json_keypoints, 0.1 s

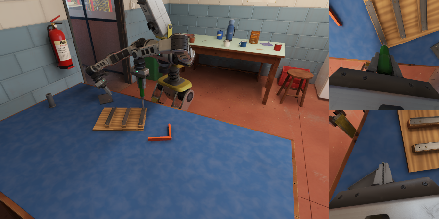R 402 -208 67, -28 48 -83, 67 72 19, 2. L 321 80 201, 0 1 -100, 17 -99 -1, 28. Base. Camera 977 959 734, -59 -60 -55, -71 70 -1
{"right": {"points": [435.5, -265.8, 167.1, 394.7, -216.1, 65.2, 409.2, -200.5, 69.4]}, "left": {"points": [320.9, 78.8, 321.2, 325.3, 56.3, 201.0, 317.2, 103.3, 201.4]}, "base": [0.0, 0.0, 0.000]}

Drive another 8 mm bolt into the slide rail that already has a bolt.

{"right": {"points": [438.9, -265.8, 156.8, 394.3, -193.3, 71.6, 410.1, -181.7, 75.5]}, "left": {"points": [320.9, 79.8, 316.1, 322.9, 70.2, 196.1, 319.5, 90.0, 196.2]}}
